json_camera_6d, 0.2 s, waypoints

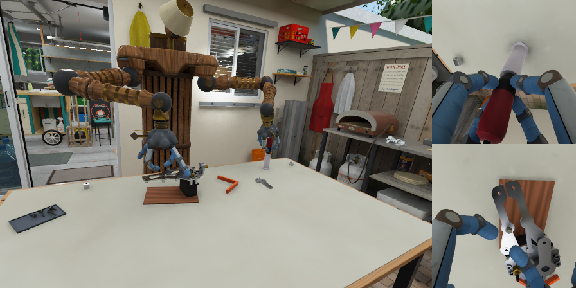R -235 105 927, -7 96 28, 54 -20 82, 32, tips 0 -25 163, 146 0 157, 0 26 163, -146 0 158. L 351 21 1421, 18 79 58, -57 57 -60, 36, tips 0 28 179, 26 1 178, 0 -28 179, -26 1 179. Base. Camera 540, 7 -96 -27
{"right": {"position": [-0.235, 0.105, 0.927], "rotation": [-0.837, -0.204, 0.508, 0.544, -0.199, 0.816], "gripper": 0.032, "thumb": [0.000, -0.025, 0.163], "index": [0.146, 0.000, 0.157], "middle": [0.000, 0.026, 0.163], "ring": [-0.146, 0.000, 0.158]}, "left": {"position": [0.351, 0.021, 1.421], "rotation": [0.804, 0.222, -0.552, -0.567, 0.567, -0.597], "gripper": 0.036, "thumb": [0.000, 0.028, 0.179], "index": [0.026, 0.001, 0.178], "middle": [0.000, -0.028, 0.179], "ring": [-0.026, 0.001, 0.179]}, "base": [0.000, 0.000, 0.000]}

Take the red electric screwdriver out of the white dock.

{"right": {"position": [-0.235, 0.105, 0.927], "rotation": [-0.837, -0.204, 0.508, 0.543, -0.199, 0.816], "gripper": 0.032, "thumb": [0.000, -0.025, 0.163], "index": [0.146, 0.000, 0.157], "middle": [0.000, 0.026, 0.163], "ring": [-0.146, 0.000, 0.157]}, "left": {"position": [0.352, 0.020, 1.421], "rotation": [0.804, 0.221, -0.552, -0.566, 0.569, -0.597], "gripper": 0.020, "thumb": [0.000, 0.003, 0.164], "index": [-0.005, 0.000, 0.158], "middle": [0.000, 0.006, 0.157], "ring": [0.006, 0.000, 0.158]}, "base": [0.000, 0.000, 0.000]}
